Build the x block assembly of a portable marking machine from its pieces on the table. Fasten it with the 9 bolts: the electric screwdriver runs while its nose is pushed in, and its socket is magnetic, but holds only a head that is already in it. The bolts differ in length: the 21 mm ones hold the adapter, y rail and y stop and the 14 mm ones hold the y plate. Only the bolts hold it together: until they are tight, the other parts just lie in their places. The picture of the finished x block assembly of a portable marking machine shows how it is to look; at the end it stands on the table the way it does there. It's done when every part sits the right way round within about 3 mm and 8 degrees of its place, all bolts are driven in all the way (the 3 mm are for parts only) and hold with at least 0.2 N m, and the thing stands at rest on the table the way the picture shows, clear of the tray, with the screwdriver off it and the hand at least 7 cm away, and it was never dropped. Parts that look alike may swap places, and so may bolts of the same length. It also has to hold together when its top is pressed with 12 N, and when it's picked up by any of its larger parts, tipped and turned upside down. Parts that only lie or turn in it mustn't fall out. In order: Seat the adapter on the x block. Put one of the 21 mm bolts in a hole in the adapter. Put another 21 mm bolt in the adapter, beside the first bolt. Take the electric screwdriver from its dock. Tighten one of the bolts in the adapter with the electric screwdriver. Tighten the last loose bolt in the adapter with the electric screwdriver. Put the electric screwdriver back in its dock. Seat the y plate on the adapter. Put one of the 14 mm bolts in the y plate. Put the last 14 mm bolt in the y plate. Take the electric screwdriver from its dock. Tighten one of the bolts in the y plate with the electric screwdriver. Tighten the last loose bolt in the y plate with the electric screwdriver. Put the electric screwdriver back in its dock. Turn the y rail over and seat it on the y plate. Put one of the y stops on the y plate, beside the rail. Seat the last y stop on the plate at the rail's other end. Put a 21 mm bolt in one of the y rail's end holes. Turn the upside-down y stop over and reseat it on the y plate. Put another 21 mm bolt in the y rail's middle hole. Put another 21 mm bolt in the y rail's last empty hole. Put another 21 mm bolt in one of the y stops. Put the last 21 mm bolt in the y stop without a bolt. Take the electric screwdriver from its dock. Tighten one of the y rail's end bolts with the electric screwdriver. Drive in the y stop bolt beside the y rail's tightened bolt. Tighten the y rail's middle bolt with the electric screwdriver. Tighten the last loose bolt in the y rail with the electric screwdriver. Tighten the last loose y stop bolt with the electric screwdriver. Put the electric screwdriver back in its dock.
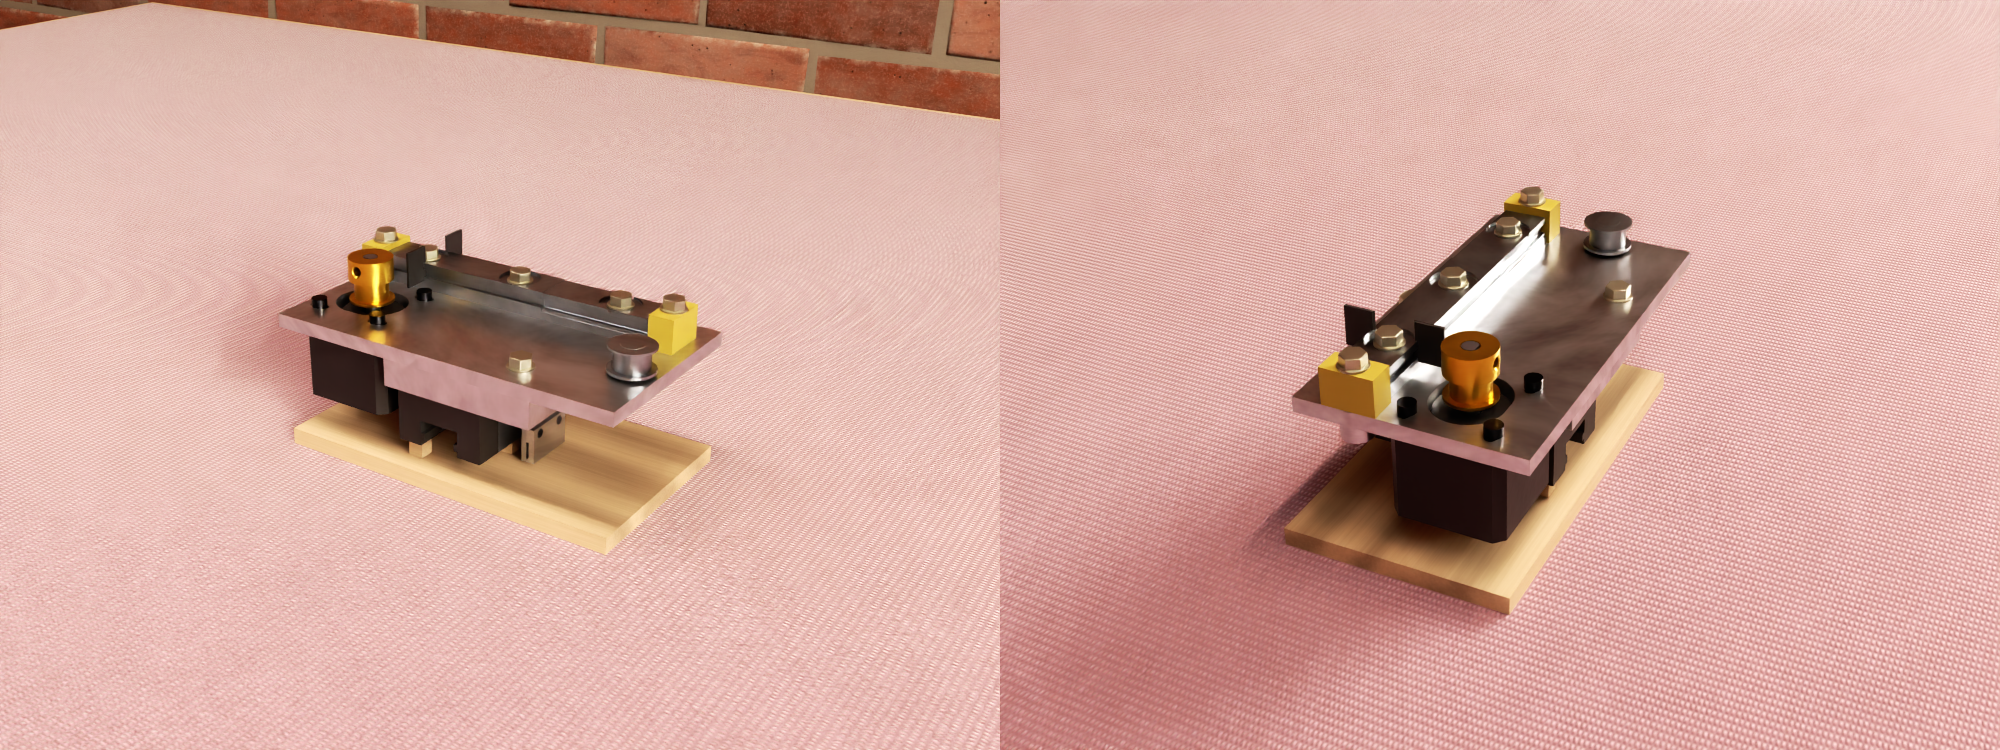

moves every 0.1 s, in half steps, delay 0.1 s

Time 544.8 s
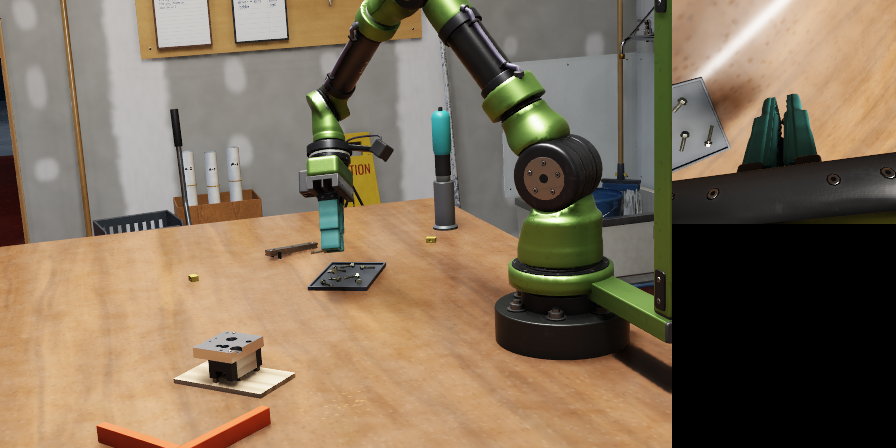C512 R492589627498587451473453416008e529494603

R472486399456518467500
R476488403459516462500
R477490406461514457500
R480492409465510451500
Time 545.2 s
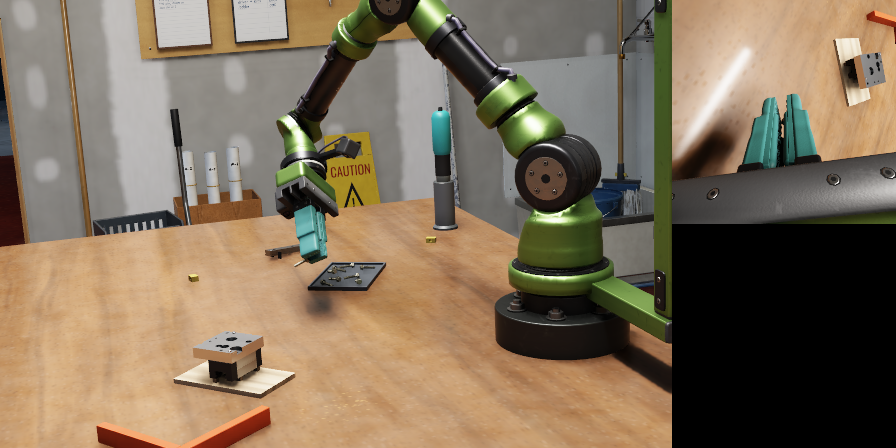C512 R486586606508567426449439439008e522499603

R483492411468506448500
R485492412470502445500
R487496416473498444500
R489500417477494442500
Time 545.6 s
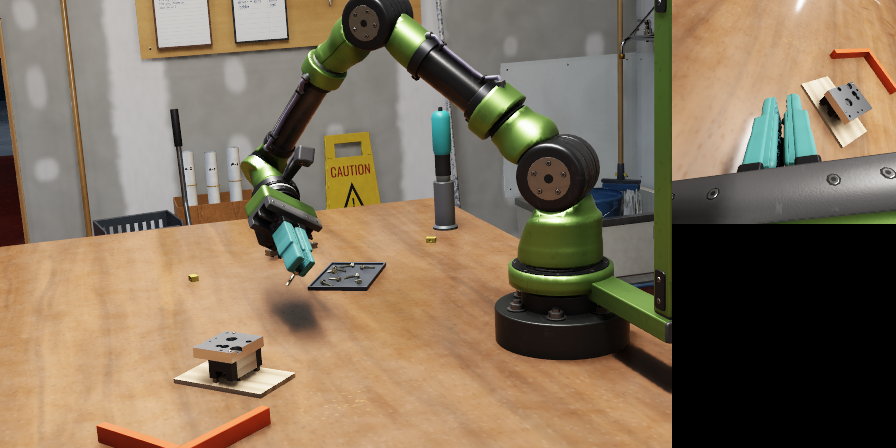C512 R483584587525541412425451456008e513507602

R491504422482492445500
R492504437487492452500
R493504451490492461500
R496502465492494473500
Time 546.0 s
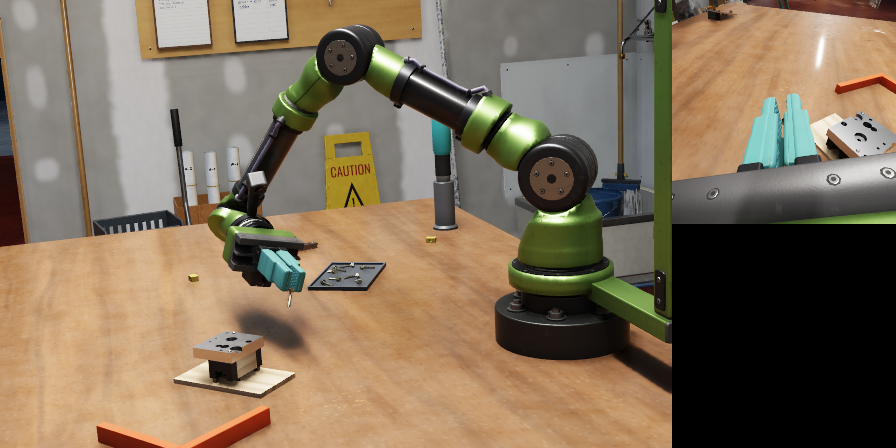C512 R481585571542515410413479456008e504518600

R499502479495496485500
hold
R501500497499500498500
hold
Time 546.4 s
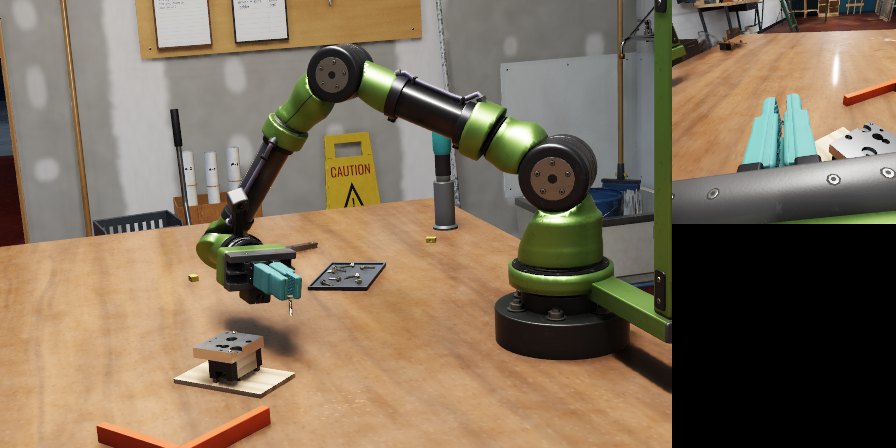C512 R481585565546506412412489453008e501522599

hold
hold
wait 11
R497500497
R491502493
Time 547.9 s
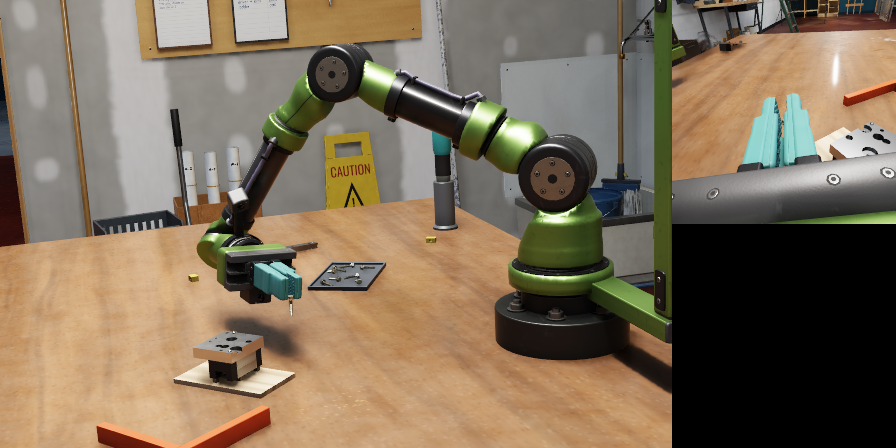C512 R481585565546505411412489454008e501522599

R484504485
R475504473
R466508463e485518482
R457512458
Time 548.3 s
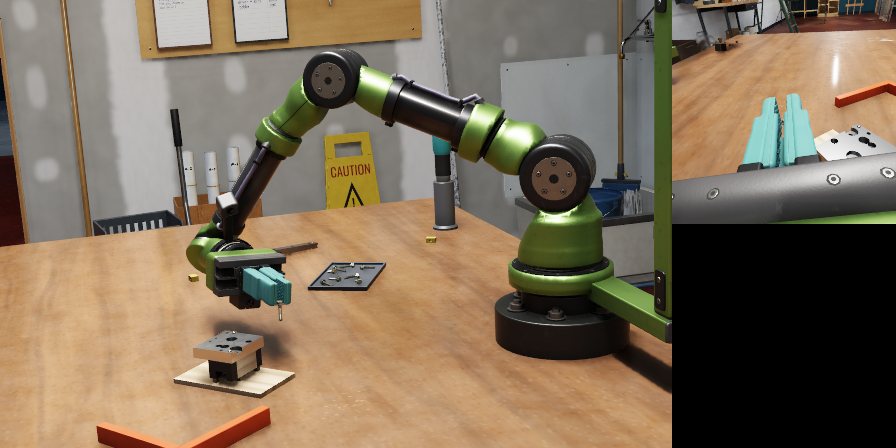C512 R476586561546505412412489453008e499524597

R455512457
R458510460
R464510466
R473508473
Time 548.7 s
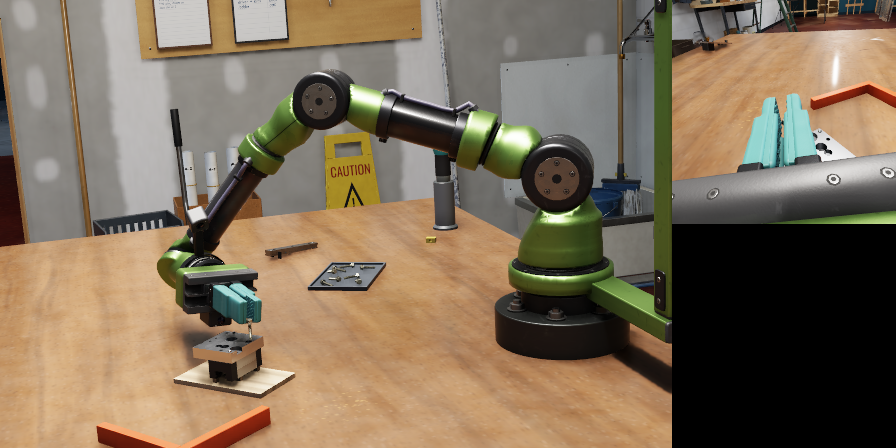C512 R467588552547505412412489453008e495530592

R485506482
R493504492
R497504497
hold
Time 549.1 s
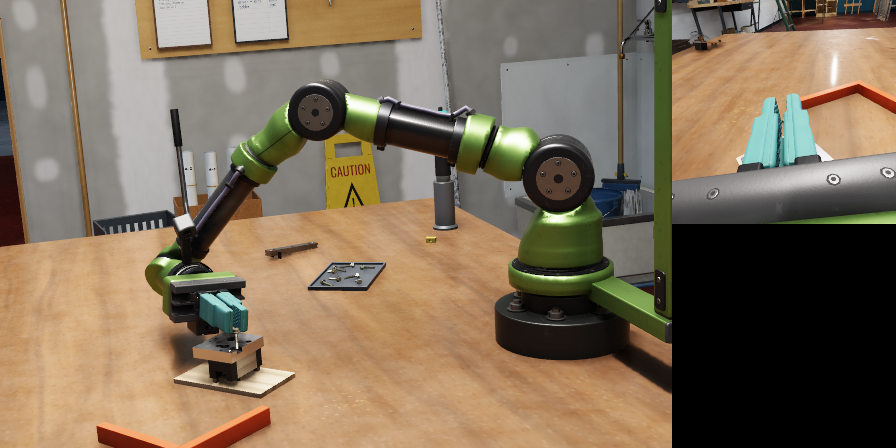C512 R464590549546505411412489454008e493533589

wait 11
R500502500502500499500
R499504498
R499504498502500499500
R500506500
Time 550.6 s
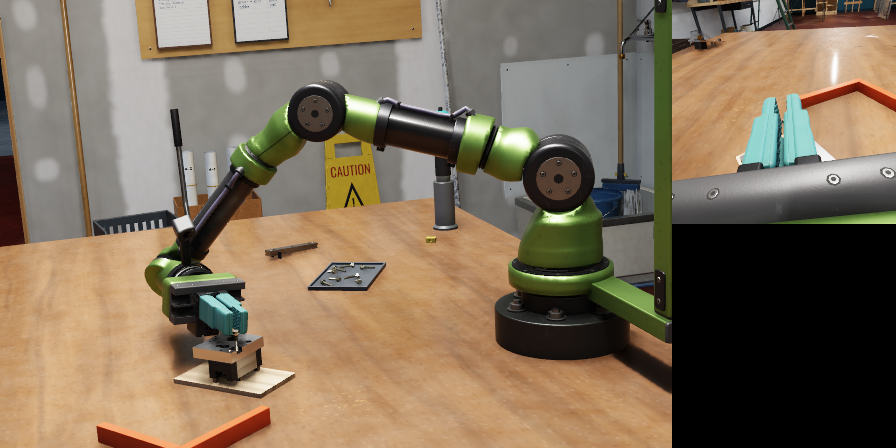C512 R464590549546506411412490453008e493533588

R500508500
R500508500
R500512500
hold
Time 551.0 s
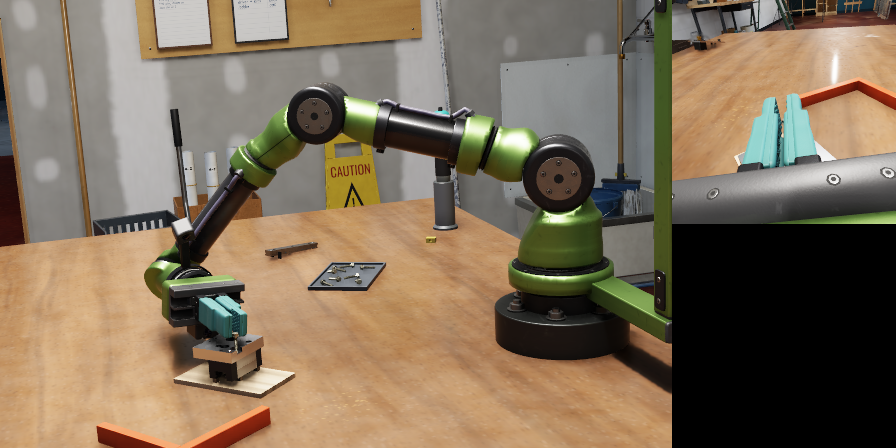C512 R464591549546505411412490454008e493534589

R503508501
hold
hold
hold
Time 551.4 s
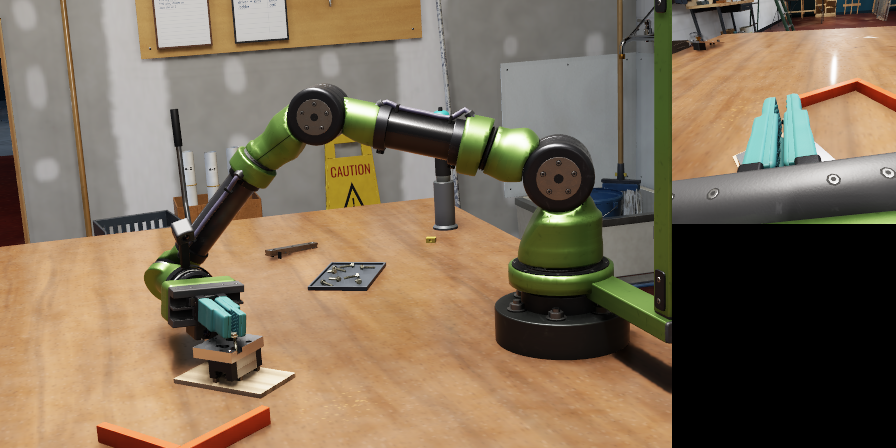C512 R464591548546505411412490454008e493534589

hold
hold
hold
Re504502524
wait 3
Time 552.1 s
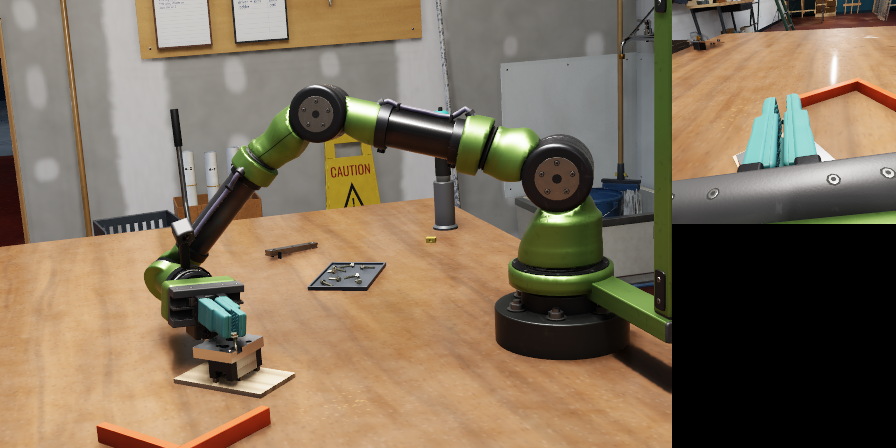C512 R464591548546505411412490454008e494534592

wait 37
R503506501
R503502501
R503492503503500501500
R503480508503500503500
R502472516506504506500
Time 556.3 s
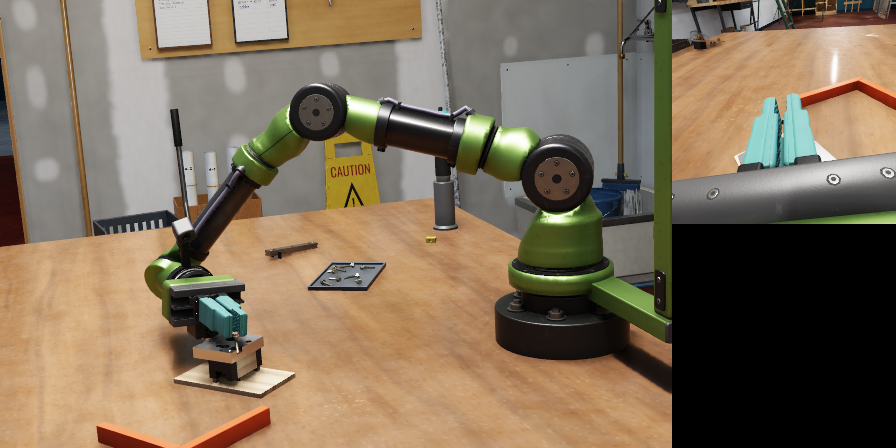C512 R464590549546506411412490454008e494533592

R506472534510508511500
R511478555514514516500
R513486576521518522500
R513494589526520525500
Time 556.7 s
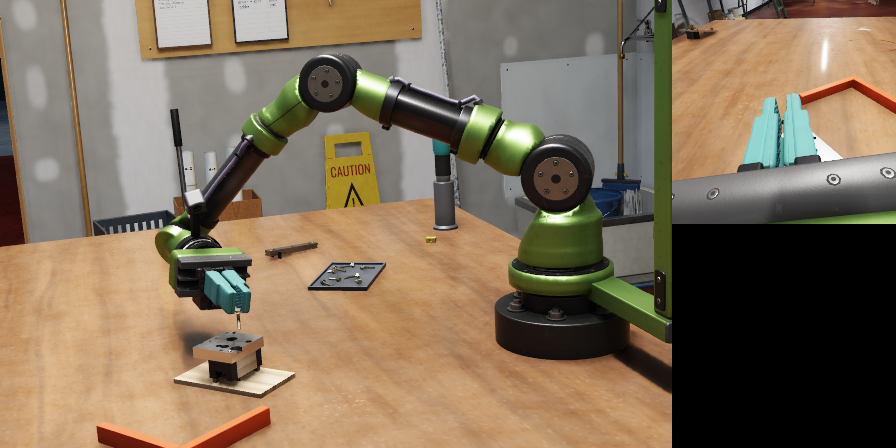C512 R466585556539516410410486458008e498523593

R516502596528520526500
R519506600530520525500
R523506600533518522500
R526508601535516519500
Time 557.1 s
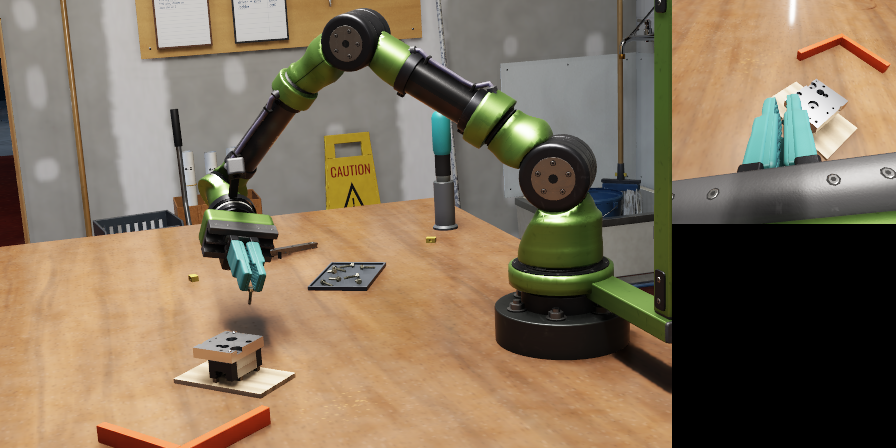C512 R469585576520540411408476469008e507510597

R526510601534516518500
R526512601535516515500
R526512601536514512500
R530514600538514510500e521480494
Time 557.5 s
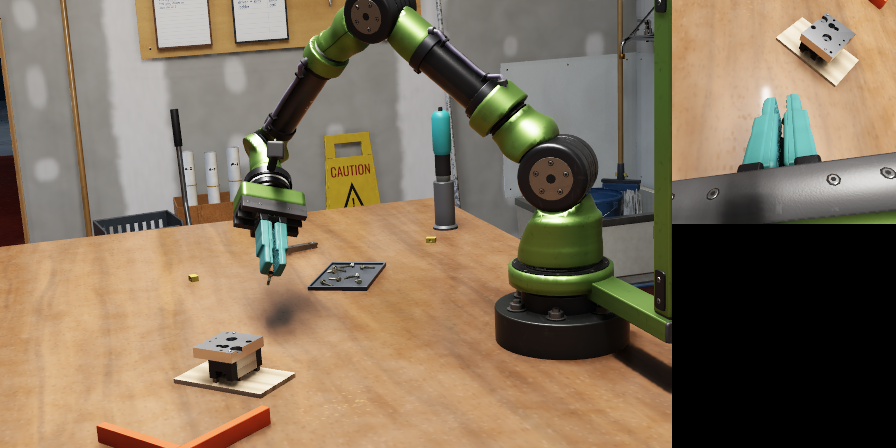C512 R474587598502563423408471474008e516502598

R531518599537514508500
R534520600537512504500
R535520602537510502500
R537520602535510498500
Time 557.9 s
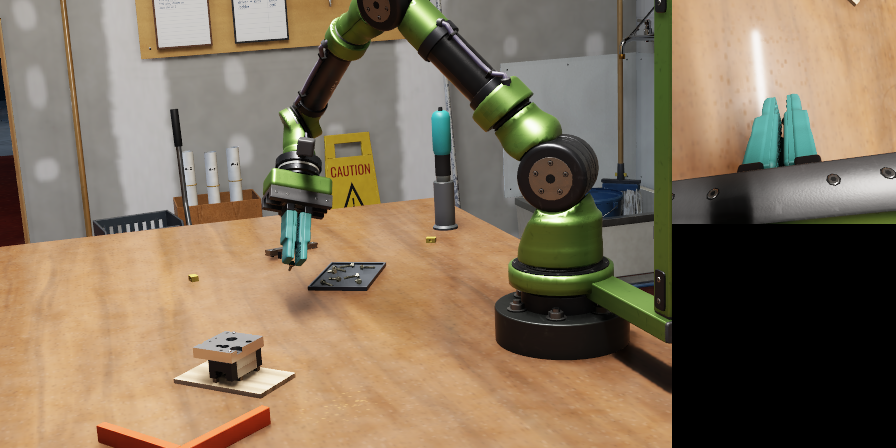C512 R480590619491582443407473475008e520499598

R541524602537510495500
R543526601536510493500
R544528599535510490500
R544530593532510488500
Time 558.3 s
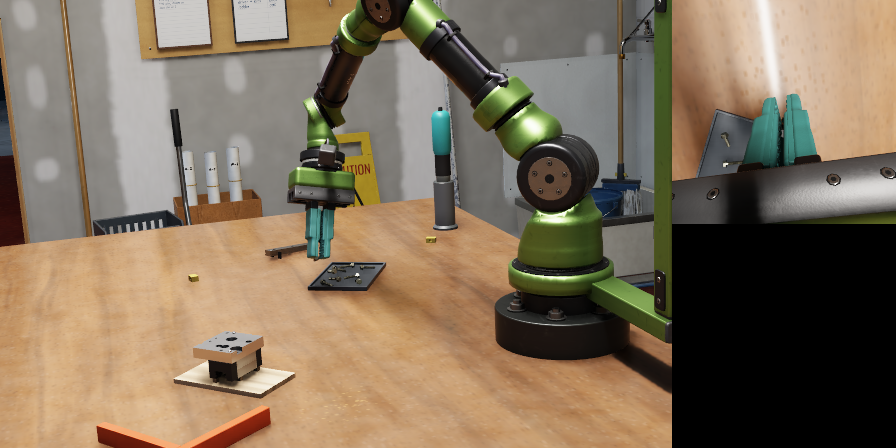C512 R489595641490594467405481476008e520499600

R541532585529508487500
R536536572526506489500
R530536553520504491500
R520532533512504493500
